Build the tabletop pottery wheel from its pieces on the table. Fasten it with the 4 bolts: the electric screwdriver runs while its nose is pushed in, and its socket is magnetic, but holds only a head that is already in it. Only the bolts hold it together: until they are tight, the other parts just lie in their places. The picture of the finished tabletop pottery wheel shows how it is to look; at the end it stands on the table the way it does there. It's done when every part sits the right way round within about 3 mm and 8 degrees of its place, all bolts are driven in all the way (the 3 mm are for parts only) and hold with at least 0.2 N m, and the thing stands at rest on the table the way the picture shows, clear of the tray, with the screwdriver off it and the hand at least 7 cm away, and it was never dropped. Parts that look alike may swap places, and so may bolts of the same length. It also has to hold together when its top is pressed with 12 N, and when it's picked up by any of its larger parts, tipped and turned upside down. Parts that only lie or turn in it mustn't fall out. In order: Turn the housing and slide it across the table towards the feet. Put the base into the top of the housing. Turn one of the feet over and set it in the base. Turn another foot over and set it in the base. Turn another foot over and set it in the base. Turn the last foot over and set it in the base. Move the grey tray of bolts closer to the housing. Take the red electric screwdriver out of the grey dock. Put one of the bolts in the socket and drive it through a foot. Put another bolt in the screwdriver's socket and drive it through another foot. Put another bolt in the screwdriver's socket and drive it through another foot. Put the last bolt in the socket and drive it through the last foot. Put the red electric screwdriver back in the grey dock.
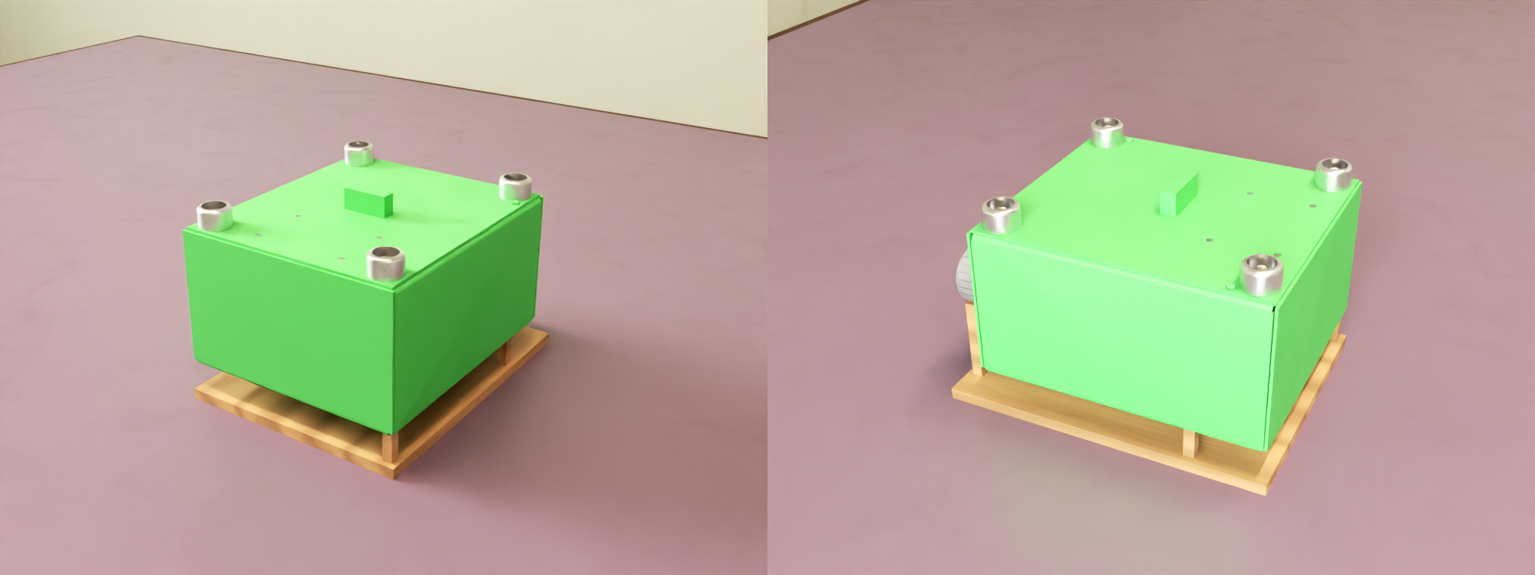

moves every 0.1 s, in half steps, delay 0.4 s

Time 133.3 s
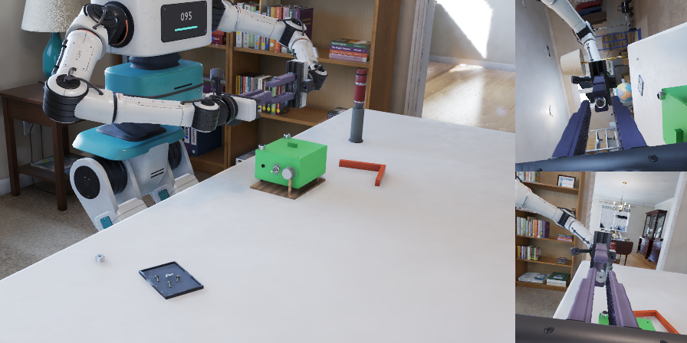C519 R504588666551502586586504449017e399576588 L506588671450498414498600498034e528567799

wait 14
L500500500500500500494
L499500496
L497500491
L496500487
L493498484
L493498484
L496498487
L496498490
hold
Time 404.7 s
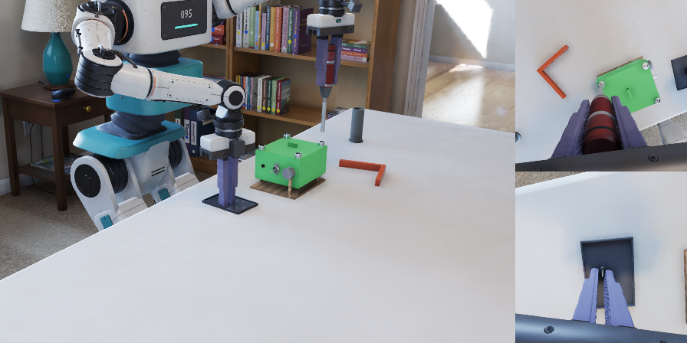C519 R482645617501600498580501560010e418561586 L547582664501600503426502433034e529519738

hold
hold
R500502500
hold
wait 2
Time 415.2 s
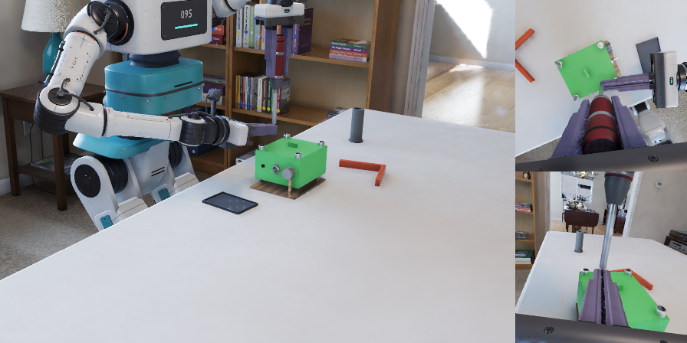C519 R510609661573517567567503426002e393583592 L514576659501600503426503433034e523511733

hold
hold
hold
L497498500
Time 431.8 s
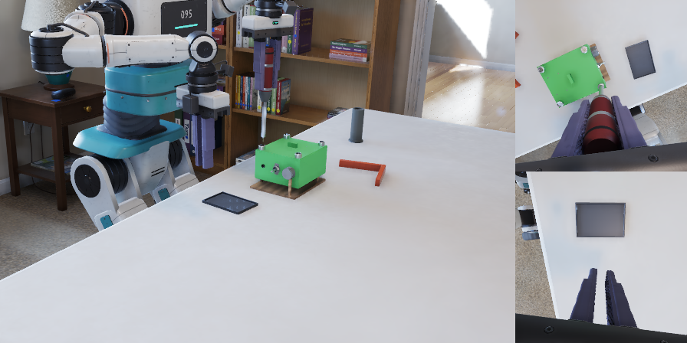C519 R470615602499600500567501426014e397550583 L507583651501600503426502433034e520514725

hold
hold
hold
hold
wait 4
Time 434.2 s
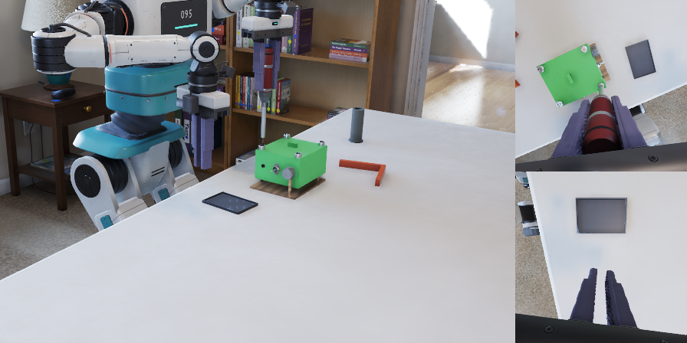C519 R470615602498600499567501426014e397550583 L507583651501600503426502433034e520514725

L501502501
hold
L500500500
L497500500
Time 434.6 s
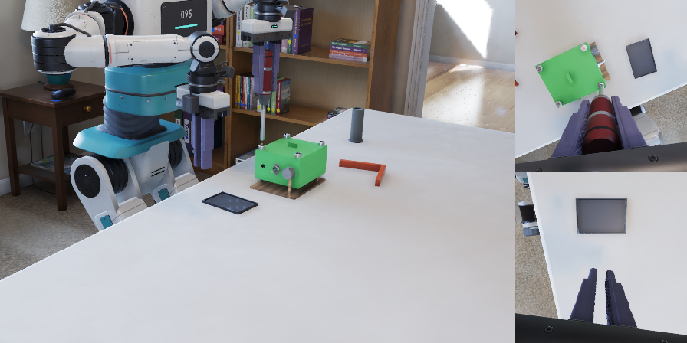C519 R470615602498600499567501426014e397550583 L507585652501600503426503433034e521515725

L497500500
hold
L500500500
L500502500
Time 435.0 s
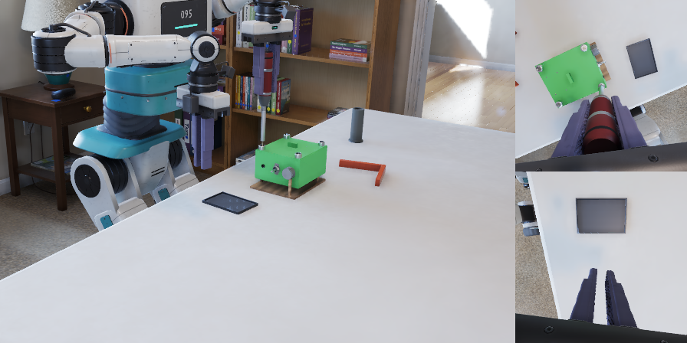C519 R470615602498600499567501426014e397550583 L507586652501600503426502433034e521515725

hold
L500500500
L500500500
hold
L499500501
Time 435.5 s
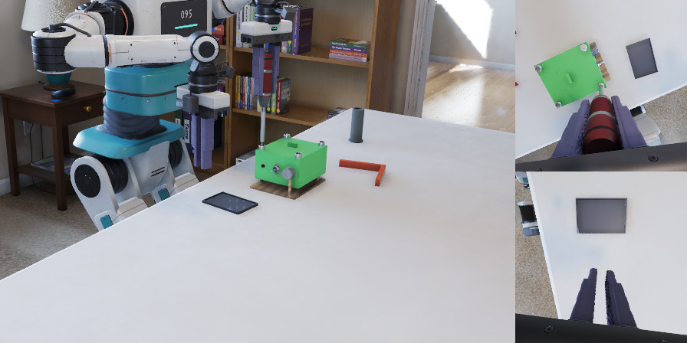C519 R470615602498600499567501426014e397550583 L507586652501600503426502433034e521515725

L500500503
hold
L501502501
L500502500
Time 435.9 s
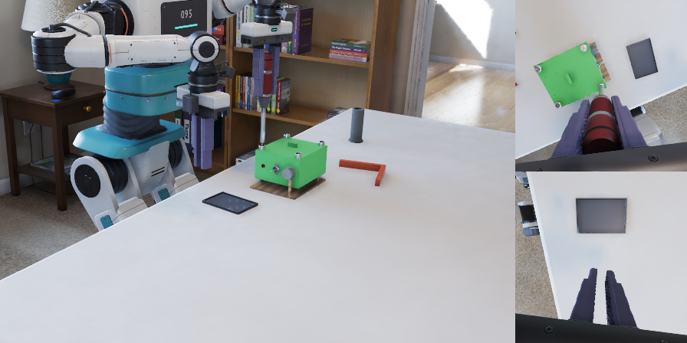C519 R470615602498600499567501426014e397550583 L507587652501600503426502433034e521516725

R500500500 L499500501
L499500501
hold
L501500499
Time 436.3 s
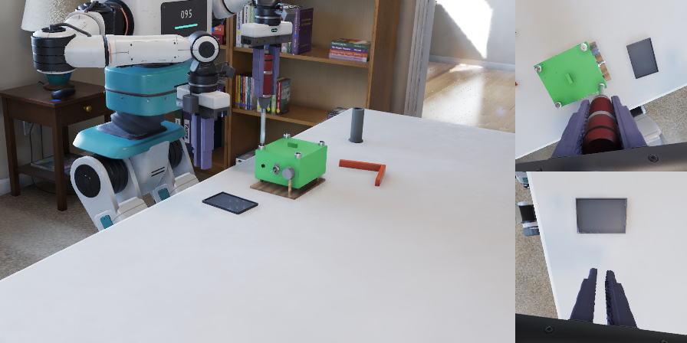C519 R470615602498600499567501426014e397550583 L507587652501600503426502433034e521516725

hold
L499500499
L499502499
L500504500
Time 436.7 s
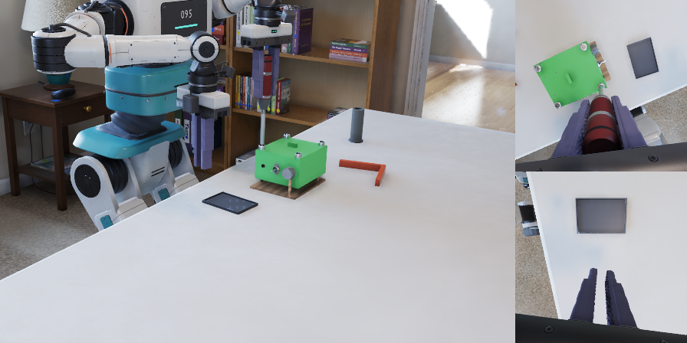C519 R470615602498600499567501426014e397550583 L507588652501600503426502433034e522516725

L500504500e499496501
L499504501
L497506503
hold
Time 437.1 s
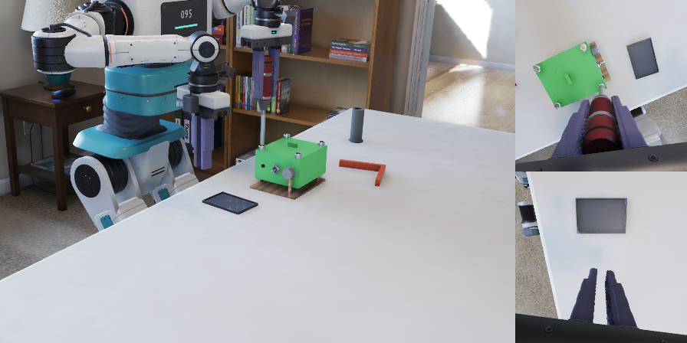C519 R470615602498600499567501426014e397550583 L507589652501600503426503433034e522516725

L499506501
hold
L500506500
hold
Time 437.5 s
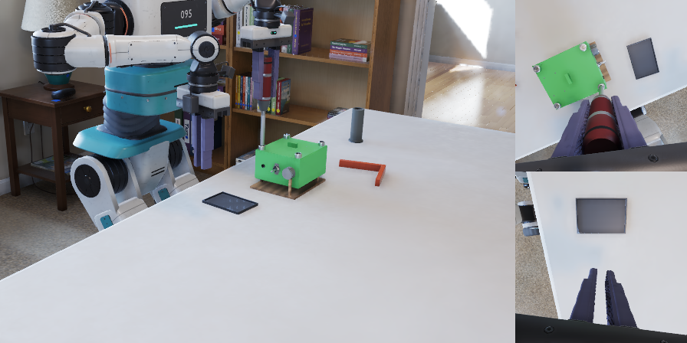C519 R470615602498600499567501426014e397550583 L507589652501600503426503433034e521516726

L501504501
hold
L501506501
L500506500
L499506501
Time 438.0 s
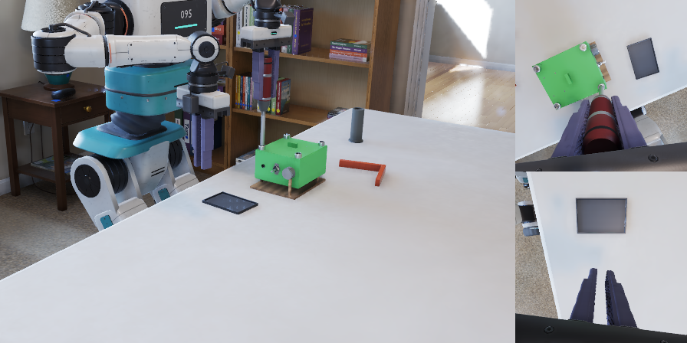C519 R470615602498600499567501426014e397550583 L507589652501600503426503433034e521516725

L497506500
hold
L499506499
L501506499
hold
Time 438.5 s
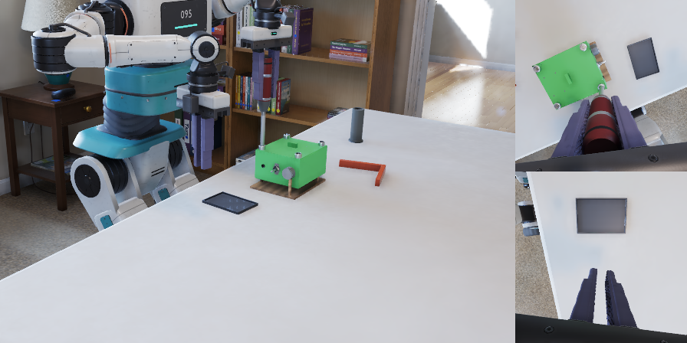C519 R470615602498600499567501426014e397550583 L507589652501600503426503433034e522516725

hold
L501508501
hold
hold
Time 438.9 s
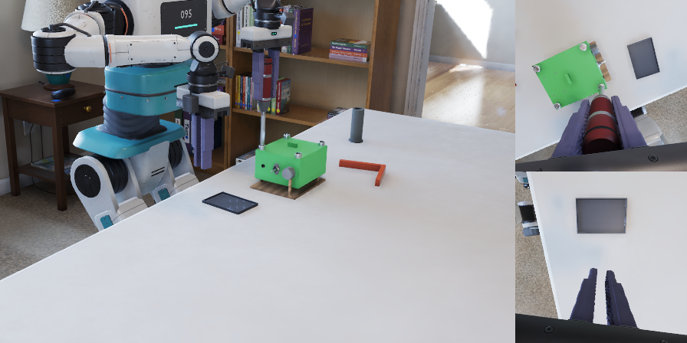C519 R470615602498600499567501426014e397550583 L507589652501600503426503433034e521516725

hold
hold
L500508500
hold
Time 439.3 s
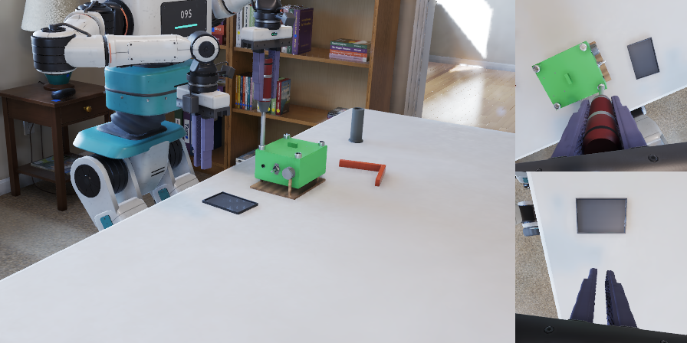C519 R470615602498600499567501426014e397550583 L507589652500600503426502433034e522516725

hold
hold
hold
hold
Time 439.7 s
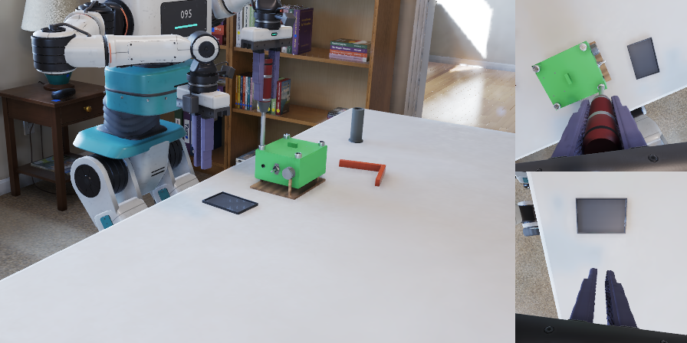C519 R470615602498600499567501426014e397550583 L507590652501600503426502433034e522516725

hold
hold
hold
hold
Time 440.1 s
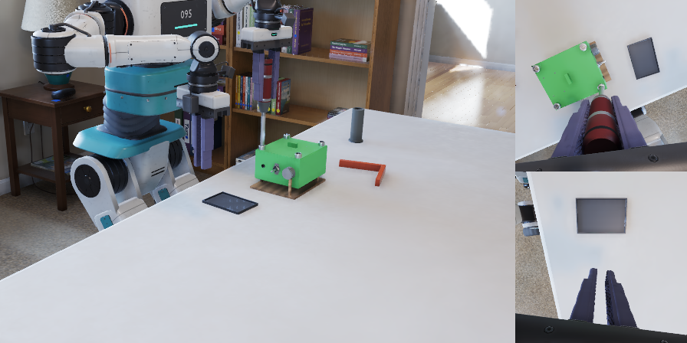C519 R470615602498600499567501426014e397550583 L507590652501600503426502433034e522516725

L499506499
hold
L500506500
hold
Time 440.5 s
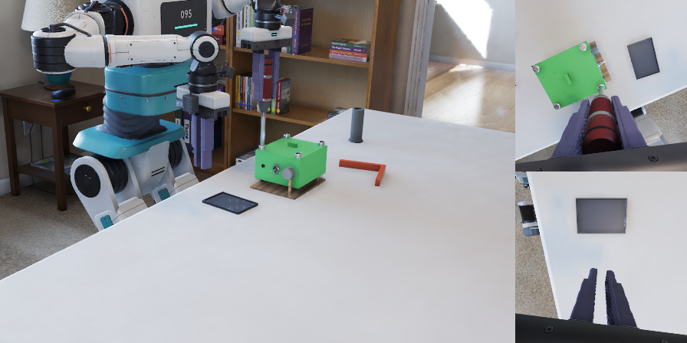C519 R470615602498600499567501426014e397550583 L507590652501600503426502433034e522516725

hold
L500506500
hold
hold
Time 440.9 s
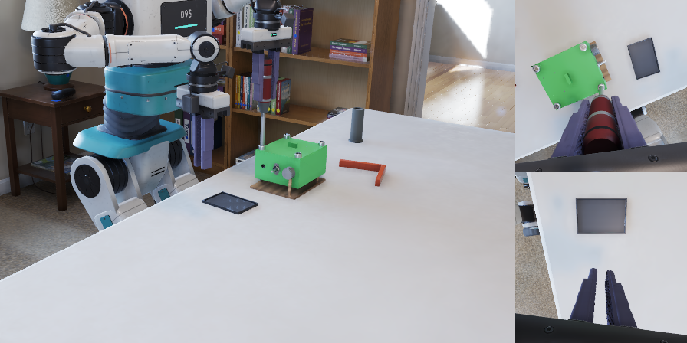C519 R470615602498600499567501426014e397550583 L507590652501600503426503433034e522516725

hold
hold
hold
hold
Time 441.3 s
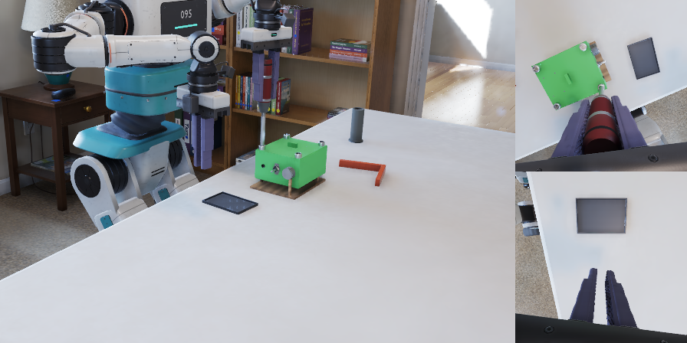C519 R470615602498600499567501426014e397550583 L507590652501600503426503433034e522516725

hold
hold
hold
hold
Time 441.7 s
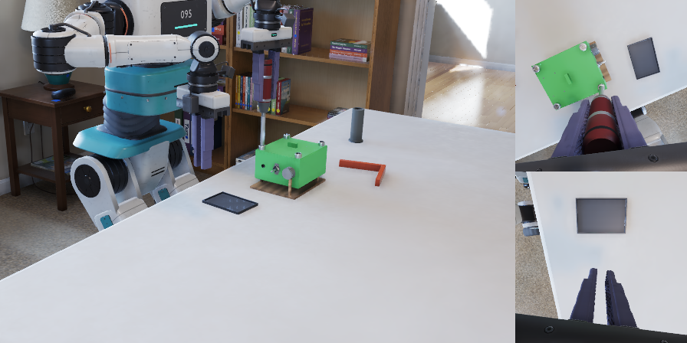C519 R470615602498600499567501426014e397550583 L507590652501600503426503433034e522516725

L500506500
L500508500
hold
hold
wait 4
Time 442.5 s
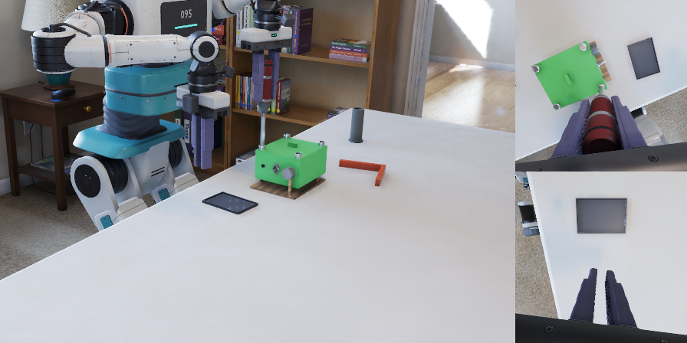C519 R470615602498600499567501426014e397550583 L507590652501600503426503433034e522516725

hold
hold
hold
hold
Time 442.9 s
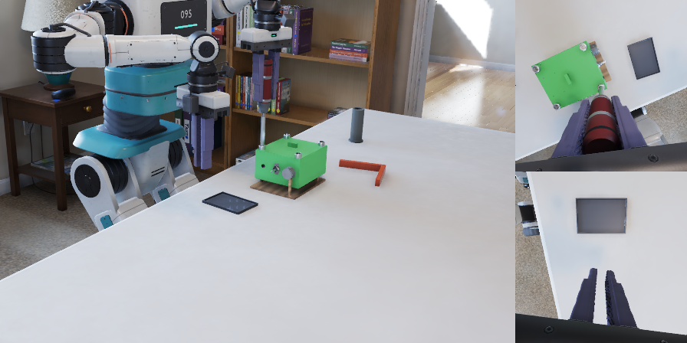C519 R470615602498600499567501426014e397550583 L507590652501600503426503433034e522516725

hold
hold
L500506500
hold
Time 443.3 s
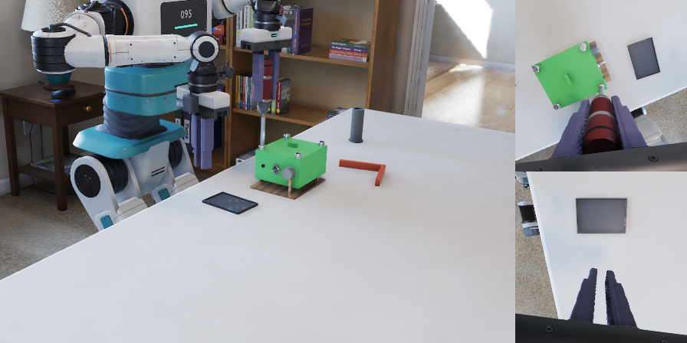C519 R470615602498600499567501426014e397550583 L507590652501600503426503433034e522517725

hold
hold
hold
hold
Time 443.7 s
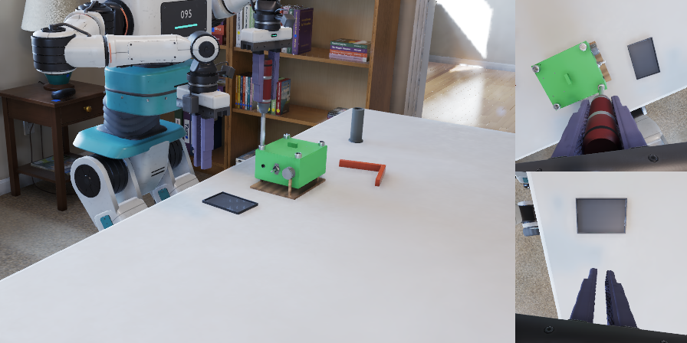C519 R470615602498600499567501426014e397550583 L507590652501600503426503433034e522517725

hold
hold
hold
hold
